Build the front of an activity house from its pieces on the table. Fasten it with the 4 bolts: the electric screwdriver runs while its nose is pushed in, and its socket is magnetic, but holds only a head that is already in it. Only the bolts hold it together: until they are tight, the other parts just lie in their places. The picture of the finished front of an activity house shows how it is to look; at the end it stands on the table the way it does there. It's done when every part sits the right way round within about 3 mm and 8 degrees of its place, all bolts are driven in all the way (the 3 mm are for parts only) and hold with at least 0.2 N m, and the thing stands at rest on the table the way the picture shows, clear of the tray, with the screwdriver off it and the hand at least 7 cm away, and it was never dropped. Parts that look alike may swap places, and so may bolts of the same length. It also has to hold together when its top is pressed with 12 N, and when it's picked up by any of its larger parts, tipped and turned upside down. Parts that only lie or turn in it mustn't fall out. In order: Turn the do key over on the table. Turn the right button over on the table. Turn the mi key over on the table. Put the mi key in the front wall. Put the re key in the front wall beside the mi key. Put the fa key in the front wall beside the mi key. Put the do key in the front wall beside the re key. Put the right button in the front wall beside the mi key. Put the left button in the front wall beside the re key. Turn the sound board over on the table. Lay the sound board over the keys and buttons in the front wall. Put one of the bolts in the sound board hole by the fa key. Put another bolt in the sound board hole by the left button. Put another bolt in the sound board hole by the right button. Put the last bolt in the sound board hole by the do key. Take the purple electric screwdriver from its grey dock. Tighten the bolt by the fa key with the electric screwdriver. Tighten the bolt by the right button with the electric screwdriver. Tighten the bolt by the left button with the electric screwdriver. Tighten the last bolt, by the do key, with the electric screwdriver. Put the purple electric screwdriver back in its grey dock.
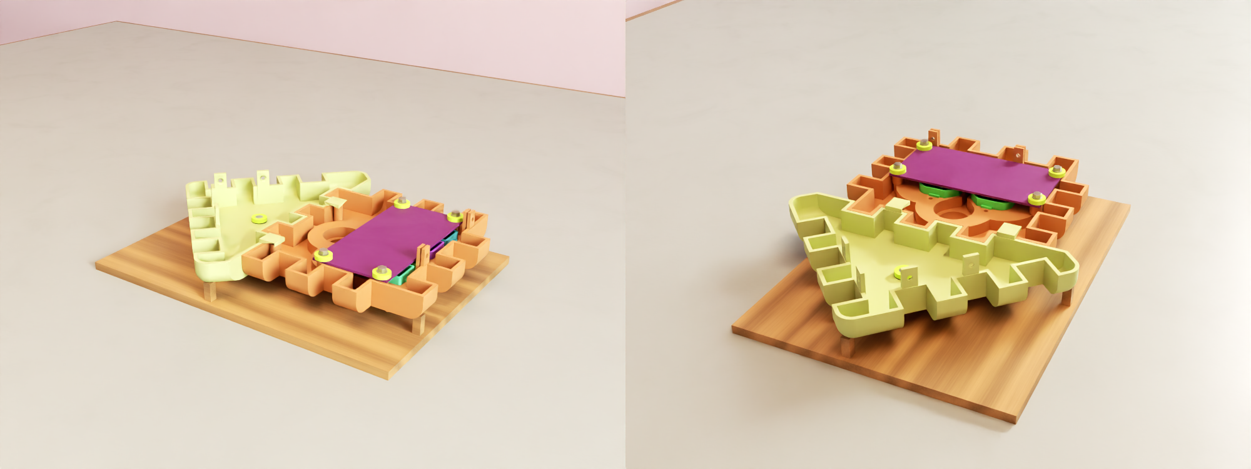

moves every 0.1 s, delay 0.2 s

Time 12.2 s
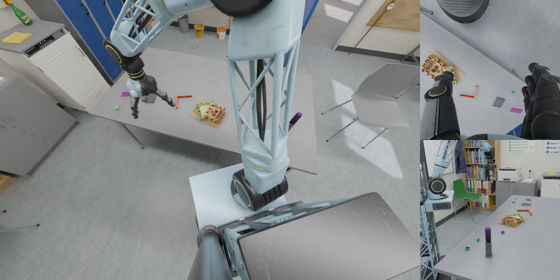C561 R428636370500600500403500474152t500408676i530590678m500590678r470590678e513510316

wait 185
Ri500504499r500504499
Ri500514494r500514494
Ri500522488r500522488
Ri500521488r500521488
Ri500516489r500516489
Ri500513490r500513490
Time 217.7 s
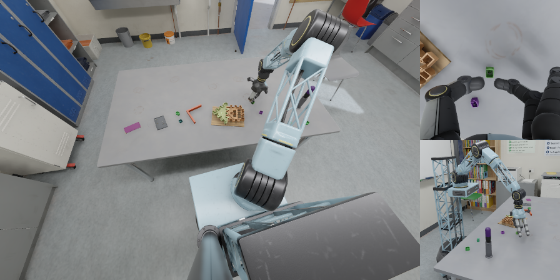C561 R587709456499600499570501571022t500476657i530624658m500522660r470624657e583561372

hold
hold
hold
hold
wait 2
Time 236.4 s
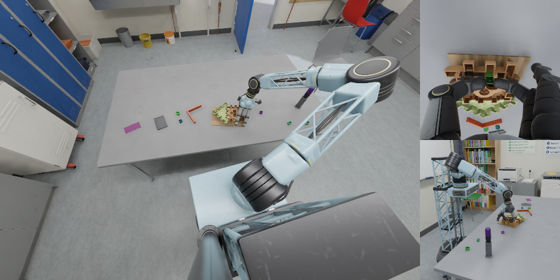C561 R554711420478598496494494400012t500481658i530595677m500517661r470605672e631581347

hold
hold
hold
R500501500500500503500
R500501500500499505500
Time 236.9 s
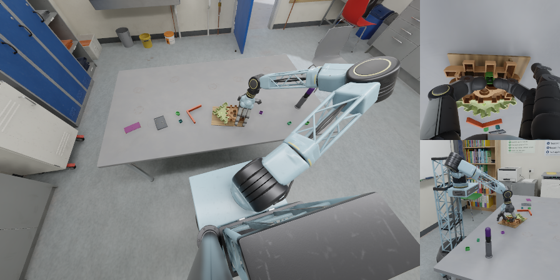C561 R554711420478598496494494400012t500481658i530595677m500516661r470605672e631581347

R501501500500499505500
R500501500500500504500t500502499m500496498r500501499
R500501500500500502500t500499500m500500501r500501500
Rm500501500
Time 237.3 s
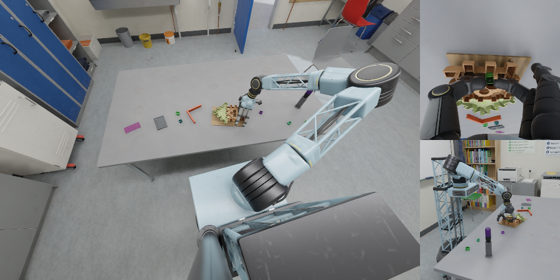C561 R555711420472596496495494400012t500481658i530595677m500516661r470605672e635586345

Rr500502499
Rt500498500i500502499m500502500r500502499
Rt500496500i500515492m500505499r500509494
Ri500517491m500504499r500513490
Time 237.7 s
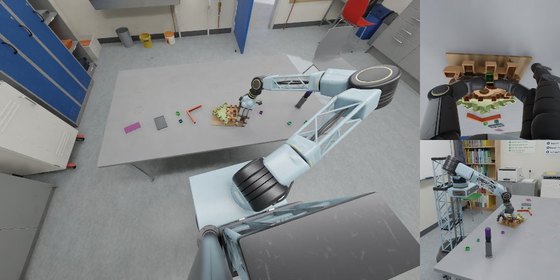C561 R554711420471596496495494400014t500480658i530595677m500517661r470606671e635586345

Ri500516490
Ri500513491m500501500r500506495
Ri500510492r500505496
Ri500511491
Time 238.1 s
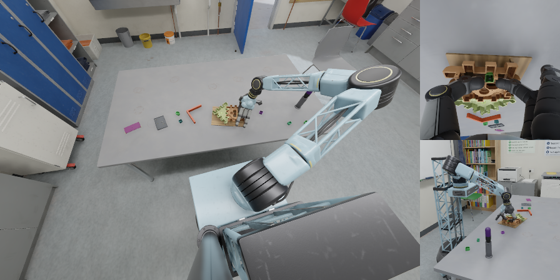C561 R555711420471596495495494400021t500477658i530613666m500521660r470614666e635586345

hold
Ri500505496r500505496
Ri500505496r500505496
Rr500505496
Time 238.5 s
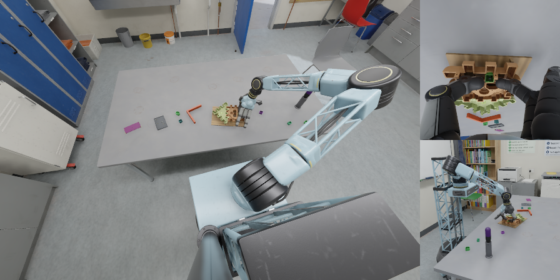C561 R555711420471596496495494400021t500477658i530621660m500521660r470616664e635586345

Rr500505496
Rr500505495
Ri500502498r500504496
Rr500504496
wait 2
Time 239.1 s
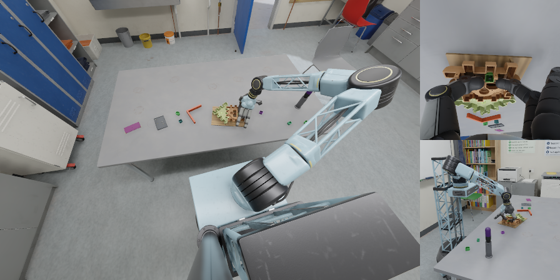C561 R555711420471596496495494400021t500477658i530623659m500521660r470621660e635586345

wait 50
R500499500
R500497499
R500494499
R501490500500502500500i500503497
R502487501499505499500t500498500m500502500
R505485501496511498500
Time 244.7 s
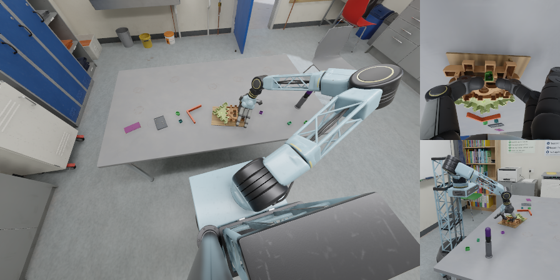C561 R555710420472596496495494400021t500477658i530623659m500521660r470621660e635584343

R508486503494519498500
R511492504493526497500e492482498
R514497503493530496500
R514500504492533496500
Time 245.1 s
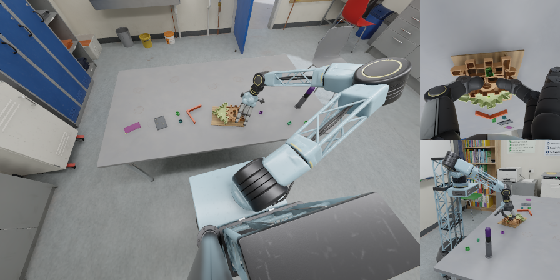C561 R558704421473596496473488404025t500475658i530622659m500523660r470621660e632577343

R515500505492534496500
R515502504492533496500e486483505
R515503504493533496500
R515503504493534496500r500505496
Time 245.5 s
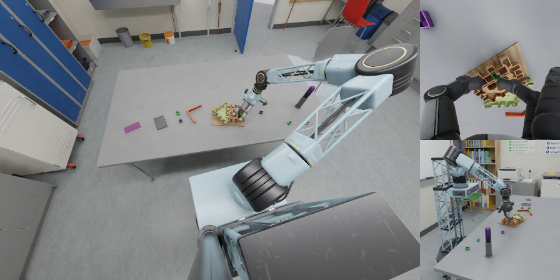C561 R564704423477597497430481431025t500475658i530622659m500523660r470621660e626568344

R514502504494534496500
R514502503494533496500e484485505
R514502504494533496500r500501499
R515501504495534496500
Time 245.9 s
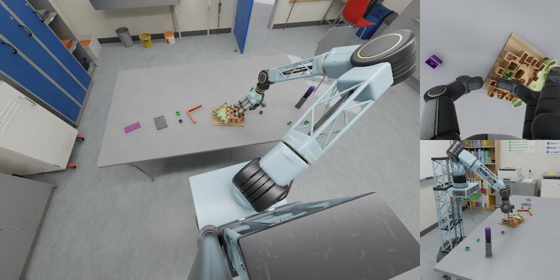C561 R570705424481598497404481478025t500475657i530622659m500523660r470625657e619561346

R515500505495534496500
R514500504495534496500
R514502504496534496500e483489506
R514501503497534496500
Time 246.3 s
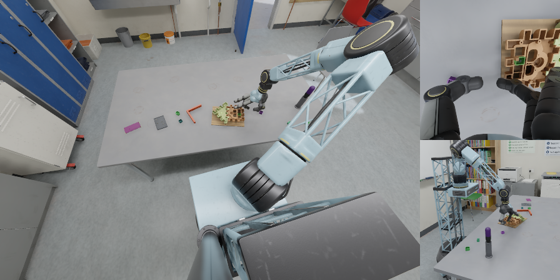C561 R577706426485599498406486530025t500475658i530622659m500523660r470625656e611555350

R516501503497534497500
R516502504497534497500
R515503504497534497500
R514502503497534497500
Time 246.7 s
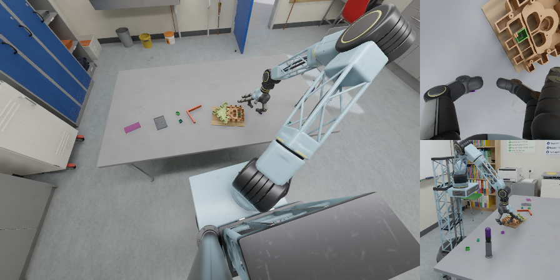C561 R584707428489599499433493574025t500475658i530622659m500523660r470625657e604551352

R515502503498534497500
R515503505498534496500
R514503505499534497500e483498510
R514503505499534497500
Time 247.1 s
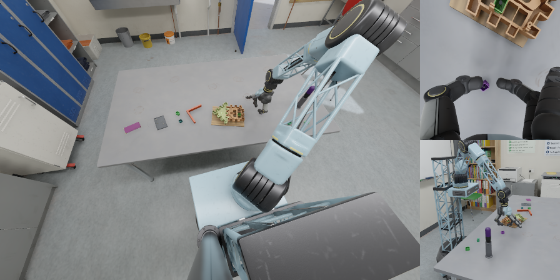C561 R591708430493600500480499598025t500475658i530622659m500523660r470625657e596549357

R515502504499533497500
R513501504500530497500
R510501503500524497500
R507501501500516498500
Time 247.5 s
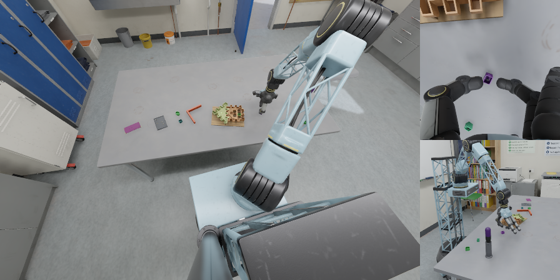C561 R597709432497600500531500595025t500475658i530622659m500523660r470625657e589549360

R504501501500509499500
hold
hold
hold
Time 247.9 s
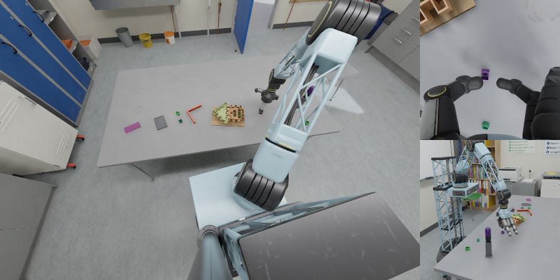C561 R600709432499600501551500586025t500475658i530622659m500523660r470625657e586549362

hold
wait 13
R499503498
R498507496500501500500
R497511494
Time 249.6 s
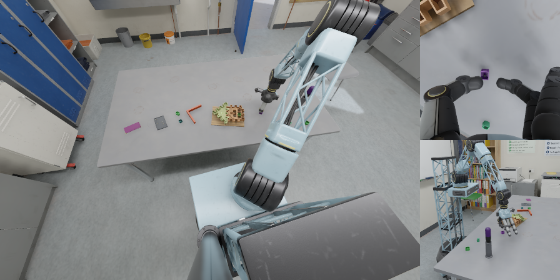C561 R600710432500600501551499586025t500475658i530622659m500523660r470625657e586549362

R497513494499501500500
R498512496499501500500
R499509498
R499505499e503503501
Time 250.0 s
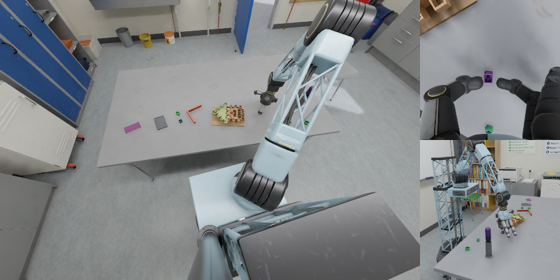C561 R599715430500600500552500585025t500475658i530622659m500523660r470625657e586551364

hold
hold
Ri500502498
Rt500504500m500496500
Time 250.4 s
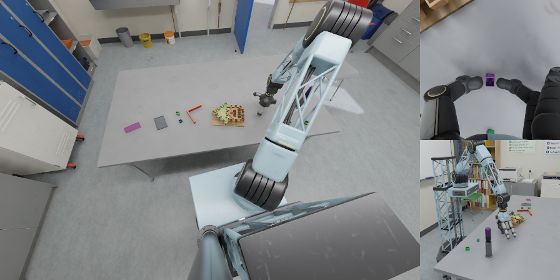C561 R598716430500600500552500585025t500475658i530622659m500523660r470625657e586552365

Rt500505500m500495500
Ri500503497m500495500
Rt500504500m500495500
Rm500495500
Rt500503500
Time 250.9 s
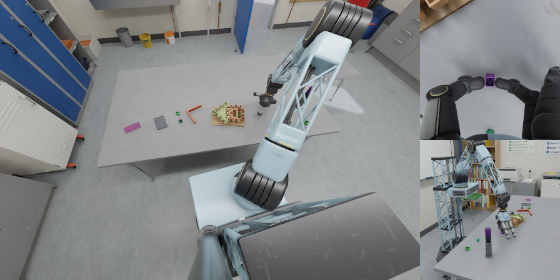C561 R598716430500600500552500585016t500479658i530621660m500518660r470625657e586552365

Rt500503500m500497500
Rt500500499i500503497m500498498r500498501
Rt500502498i500500499m500495497r500495505
Ri500495504m500494497r500493506
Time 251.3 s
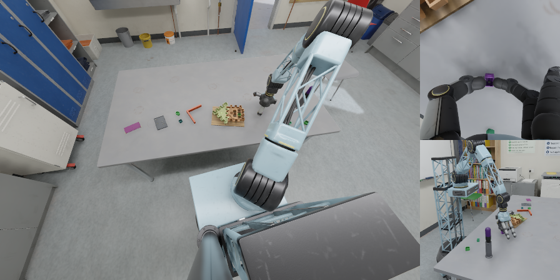C561 R599716430500600500552500585012t500480658i530621661m500516661r470625657e586552365

Rt500504498i500493505m500494498r500492506
Ri500494504r500492506
Ri500496503r500492506
Rm500494497r500492505
